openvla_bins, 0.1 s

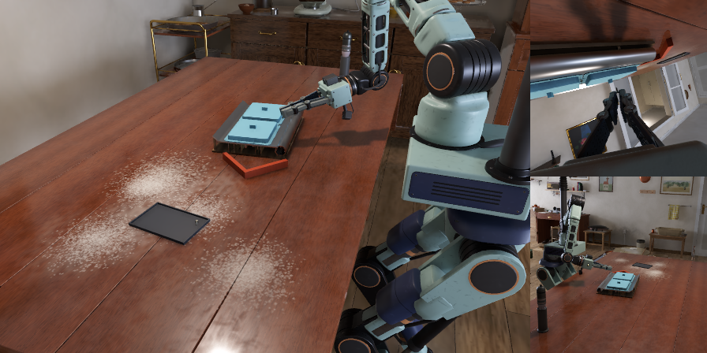R 65 -191 1260, -92 38 -9, 28 46 -84, 6. Base. Camera 554, 0 -87 -49

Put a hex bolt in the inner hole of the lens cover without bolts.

129 130 131 129 128 129 0 128 128 128
